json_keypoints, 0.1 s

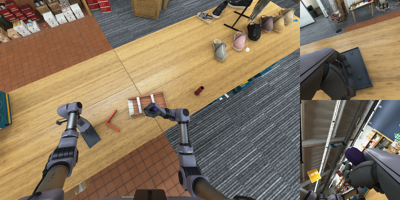R 352 36 1064, -52 83 18, 79 39 48, 0, tips 35 64 102, 21 39 66, 5 38 66, -11 34 62, -26 31 59. L 300 492 782, -16 18 -97, 61 79 5, 0, tips 16 -36 108, 22 -57 109, 5 -44 74, -11 -40 66, -27 -37 59. Base. Head 0 69. Camera 216 0 1645, 36 0 -93, 0 -100 0
{"right": {"points": [414.7, -63.5, 1042.1, 344.0, 32.4, 1059.4, 359.7, 40.3, 1068.9], "thumb": [34.9, 64.1, 102.5], "index": [21.3, 39.0, 66.2], "middle": [5.0, 38.0, 66.3], "ring": [-10.8, 33.6, 62.0], "little": [-25.7, 31.2, 59.0]}, "left": {"points": [319.0, 471.1, 899.0, 306.2, 500.4, 782.9, 294.0, 484.6, 782.0], "thumb": [15.7, -35.5, 108.1], "index": [21.8, -57.2, 109.1], "middle": [5.0, -43.6, 74.0], "ring": [-11.3, -39.8, 65.7], "little": [-27.0, -37.4, 59.4]}, "base": [0.0, 0.0, 0.000], "head": [0.000, 1.200]}

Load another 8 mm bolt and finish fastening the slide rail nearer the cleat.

{"right": {"points": [414.9, -63.5, 1043.2, 344.1, 32.5, 1059.8, 359.8, 40.3, 1069.4], "thumb": [34.5, 65.3, 101.6], "index": [19.3, 46.0, 59.2], "middle": [8.0, 47.0, 57.3], "ring": [-8.8, 41.6, 54.1], "little": [-24.7, 40.2, 47.1]}, "left": {"points": [309.3, 476.6, 885.5, 296.5, 505.9, 769.4, 284.2, 490.1, 768.5], "thumb": [15.7, -35.4, 108.1], "index": [21.6, -57.4, 109.2], "middle": [5.0, -43.7, 74.1], "ring": [-11.4, -39.8, 65.8], "little": [-27.1, -37.4, 59.5]}}
